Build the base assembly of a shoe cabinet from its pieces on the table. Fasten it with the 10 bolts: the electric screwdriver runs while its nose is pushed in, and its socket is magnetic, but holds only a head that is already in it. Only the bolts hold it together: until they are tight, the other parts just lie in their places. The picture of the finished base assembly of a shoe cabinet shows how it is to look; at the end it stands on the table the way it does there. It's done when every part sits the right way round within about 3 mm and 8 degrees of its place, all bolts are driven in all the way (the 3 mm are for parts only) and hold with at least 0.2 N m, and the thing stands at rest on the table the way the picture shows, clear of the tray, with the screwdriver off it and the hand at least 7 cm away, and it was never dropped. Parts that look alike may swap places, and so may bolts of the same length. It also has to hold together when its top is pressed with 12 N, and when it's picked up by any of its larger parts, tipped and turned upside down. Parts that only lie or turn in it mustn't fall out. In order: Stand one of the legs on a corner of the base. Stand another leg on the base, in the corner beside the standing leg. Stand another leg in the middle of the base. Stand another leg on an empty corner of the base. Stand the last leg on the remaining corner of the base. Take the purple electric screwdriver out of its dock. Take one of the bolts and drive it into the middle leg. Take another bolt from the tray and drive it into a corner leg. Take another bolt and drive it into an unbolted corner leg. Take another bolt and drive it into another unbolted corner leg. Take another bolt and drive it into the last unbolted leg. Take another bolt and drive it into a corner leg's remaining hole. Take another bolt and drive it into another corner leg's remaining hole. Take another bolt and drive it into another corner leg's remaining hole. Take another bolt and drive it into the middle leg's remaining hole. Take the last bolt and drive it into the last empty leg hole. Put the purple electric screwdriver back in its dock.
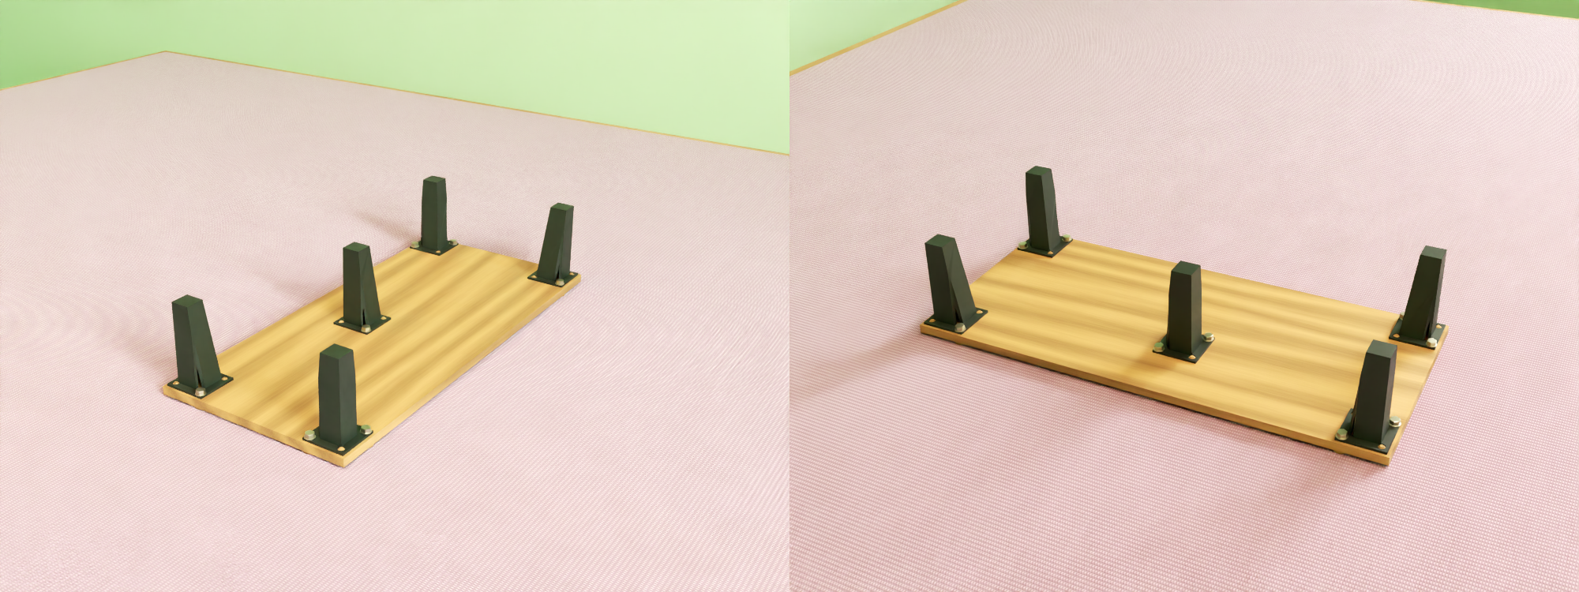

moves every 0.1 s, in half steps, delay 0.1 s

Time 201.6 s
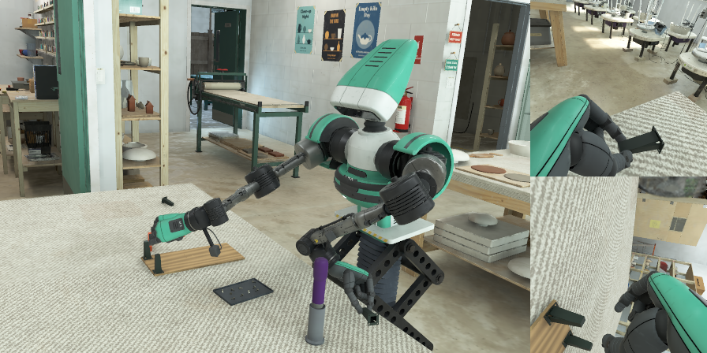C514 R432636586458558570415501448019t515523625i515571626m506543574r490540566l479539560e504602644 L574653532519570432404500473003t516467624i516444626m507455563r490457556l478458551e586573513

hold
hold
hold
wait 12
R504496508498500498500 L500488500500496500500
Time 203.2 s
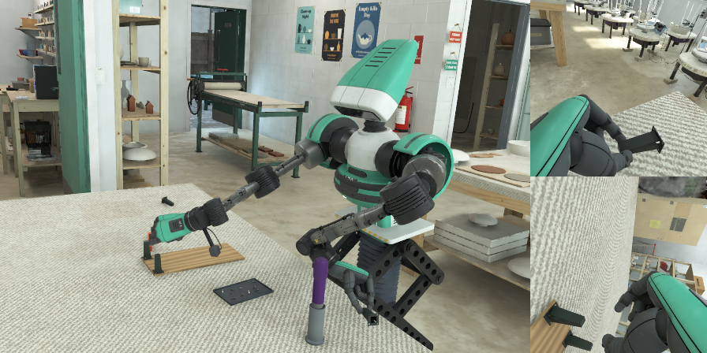C514 R432636586458558570415501448019t515523625i515571626m506543574r490540566l479539560e504602644 L574653532519570432404500473003t516467625i516444626m507455563r490457556l478458551e586573513

R507490520494500496500 L498474500502492502500
R515480542490500494500 L498446500508484504500
R524468563484502491500 L496420498512476504500e547458482
R533458581480502487500 L496404496514470506500
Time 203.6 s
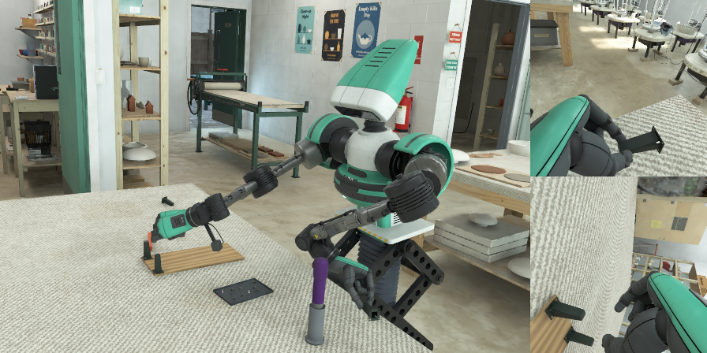C514 R434634591459563567415500448019t515523625i515571626m506543574r490540566l479539560e501605655 L573645532523573436406500466003t516467625i516444626m507455563r490457556l478458551e592567510

R535454589477502485500 L496400498514468508500
R531454591475502485500 L498398498514466508500e562462488
R527454593475504485500e497504600 L500396494512464508500e558454494
R527456593477504483500 L490402492514460512500e552456500
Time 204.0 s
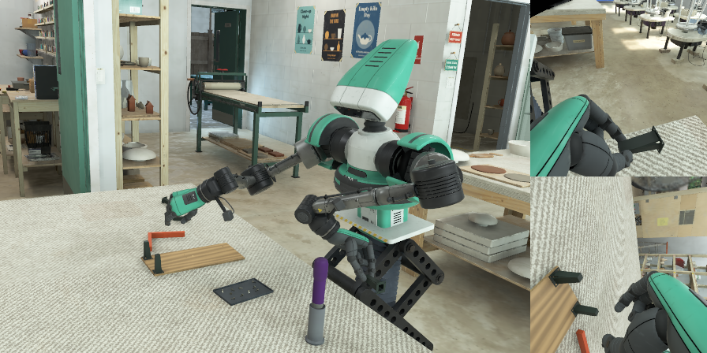C514 R440626606465575556415499448019t515523625i515571626m506543574r490540566l479539560e499608672 L573627532531580449415499448003t516467625i516444626m507455563r490457556l478458551e602561508

R529452593477502485500e511490596 L476406495515456516500
R533458591475502485500 L466430497517452517500e528480501
R529464587477502483500e515506584 L456452497517450517500t502488496
R521444585475504485500 L442462494515448522500e514486502
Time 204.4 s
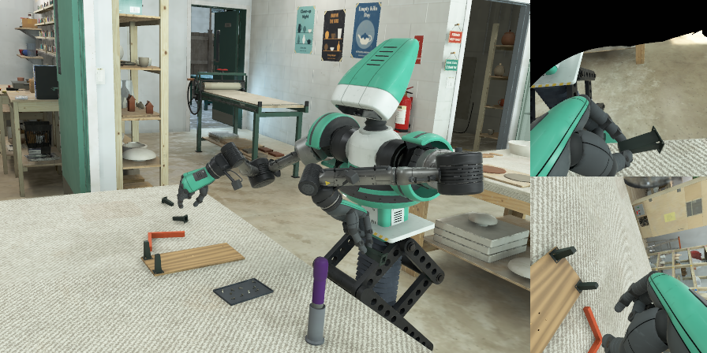C514 R448619625474587543414500449019t515523625i515571626m506543574r490540566l479539560e502608693 L569610532535588469435499424003t516467625i516444626m507455563r490457556l478458551e611555508

R527466589477502481500e527496585 L440488494513448520500
R527452595475502485500 L436488496511450524500t501488497e506494502
R535464599475502483500 L436502500509450524500
R531450597475502485500 L432496498505450528500
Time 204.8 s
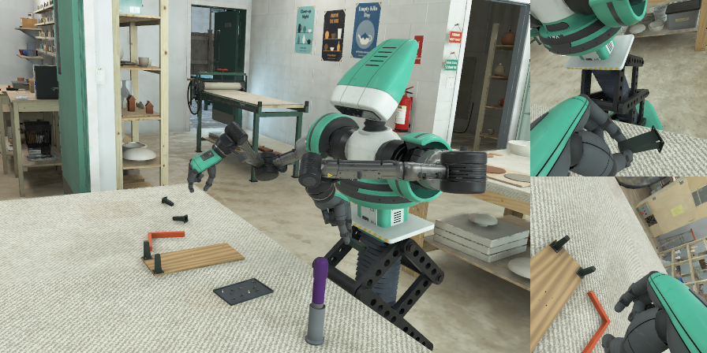C514 R454608645485596525414500450019t515523625i515571626m506543574r490540566l479539560e511604716 L555604532527596492471500404003t516467624i516444626m507455563r490457556l478458551e613554508

R531452595475502485500e558504554 L434498498503448528500
R531456587477502485500 L438500498501448528500t501488496
R531462581477502485500e545520523 L438504500499450526500
R522474565484502487500e535504527 L436506502495450526500
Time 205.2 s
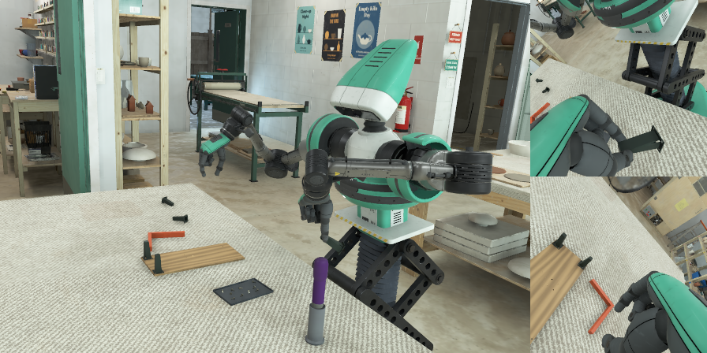C514 R461599663495600507413499451019t515523625i515571626m506543574r490540566l479539560e522607724 L540604532509600500508499400003t516467625i516444626m507455563r490457556l478458551e617555507

R514482548490502490500e527494525 L434504504493448526500
R507490528494500494500 L434504506491448526500
R502494512498500498500e506494510 L436508504489450526500
L436506504485450525500
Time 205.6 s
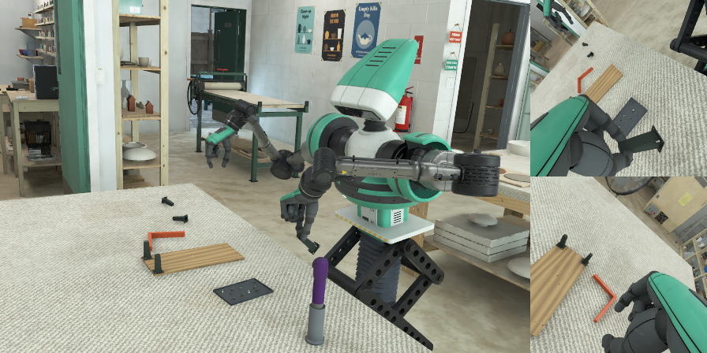C514 R464596671500600499413500451019t515523625i515571626m506543574r490540566l479539560e526606728 L526604533492600495543499410003t516467624i516444626m507455563r490457556l478458551e620556507

R500500500 L434502504483448523500
L432500506481448521500e484472507
L432500508481450521500
L430502508479450519500
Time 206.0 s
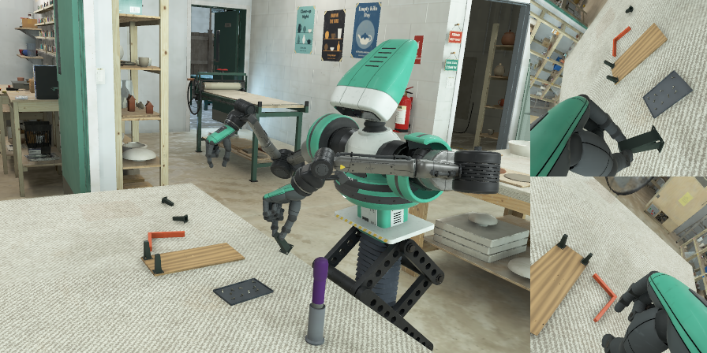C514 R464596671500600500413500451019t515523625i515571626m506543574r490540566l479539560e525606728 L512604533482596478573498432003t516467624i516444626m507455563r490457556l478458551e617551509

L428500508477450517500e434458514
L428504508474450515500
L428504506474450513500
L430512506472450509500
